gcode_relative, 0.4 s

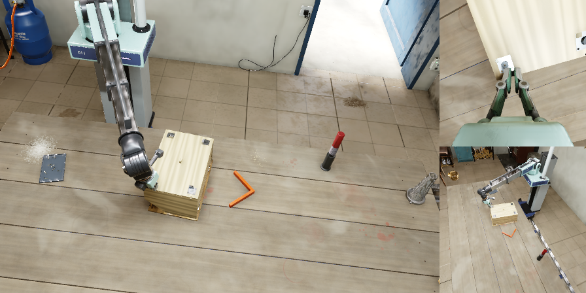R 784 402 172, -31 10 -95, 33 94 -1, 6. Base. Camera 1567 637 1339, -66 -1 -75, -10 99 8

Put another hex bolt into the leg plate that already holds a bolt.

G91 G1 X0.0 Y0.0 Z0.0 A0.0 B0.0 C0.0 S21.0
